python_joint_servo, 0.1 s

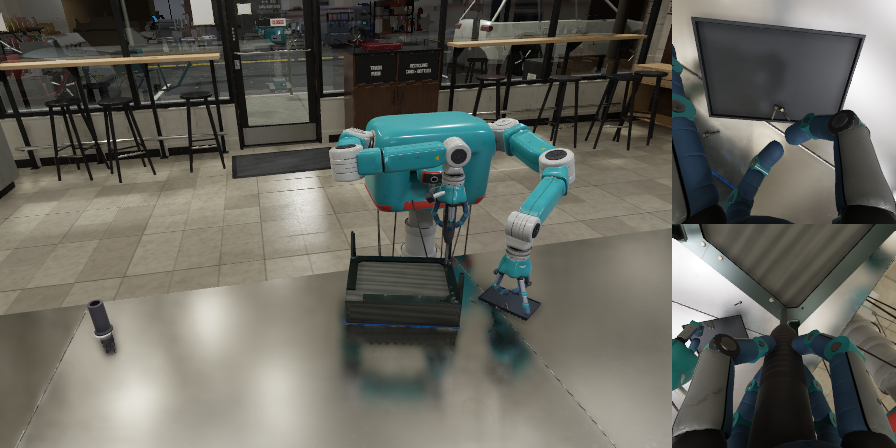R joints 94 38 -67 100 99 -95 -80, 423 -69 224, -1 1 -100, -95 32 1, 25, tips 0 -19 122, 18 0 122, 0 19 122, -19 0 122. L joints 89 23 -91 59 -82 73 140, 554 74 51, 0 0 -100, 6 100 0, 7, tips 0 11 111, 96 0 109, 0 -10 111, -96 0 109. Torso joints 387. Base. Camera 1484 -544 793, -89 12 -45, 15 99 -3
right.servo_j([1.638, 0.668, -1.177, 1.738, 1.725, -1.655, -1.394])
right.gripper.move(0.025)
right.move_thumb(0.000, -0.019, 0.122)
right.move_index(0.018, 0.000, 0.122)
right.move_middle(0.000, 0.019, 0.122)
right.move_ring(-0.019, 0.000, 0.122)
left.servo_j([1.559, 0.393, -1.590, 1.031, -1.423, 1.279, 2.435])
left.gripper.move(0.007)
left.move_thumb(0.000, 0.011, 0.111)
left.move_index(0.096, 0.000, 0.109)
left.move_middle(0.000, -0.010, 0.111)
left.move_ring(-0.096, 0.000, 0.109)
torso.move(0.387)
base.move(0.000, 0.000, 0.000)

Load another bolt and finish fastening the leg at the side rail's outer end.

right.servo_j([1.628, 0.666, -1.185, 1.740, 1.716, -1.647, -1.393])
right.gripper.move(0.010)
right.move_thumb(-0.001, 0.007, 0.105)
right.move_index(-0.015, 0.003, 0.098)
right.move_middle(-0.002, -0.017, 0.095)
right.move_ring(0.015, 0.003, 0.097)
left.servo_j([1.558, 0.391, -1.590, 1.025, -1.423, 1.279, 2.431])
left.gripper.move(0.008)
left.move_index(0.096, 0.000, 0.108)
left.move_middle(0.000, -0.011, 0.111)
